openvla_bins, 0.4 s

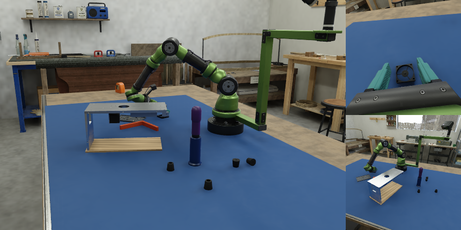R -53 -23 1687, 67 34 66, 63 21 -75, 66. Camera 473, 1 -96 -27

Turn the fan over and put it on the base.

127 130 128 128 128 128 179
